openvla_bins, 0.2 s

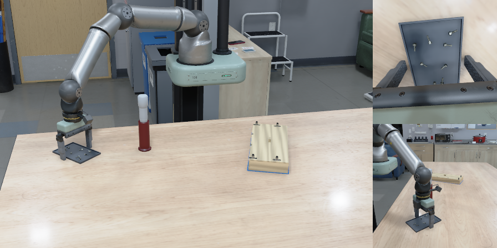R -391 94 1713, 0 92 39, -60 31 -74, 110. Base. Camera 771, 0 -92 -39

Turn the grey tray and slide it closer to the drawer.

128 128 128 128 129 129 198 128 128 128
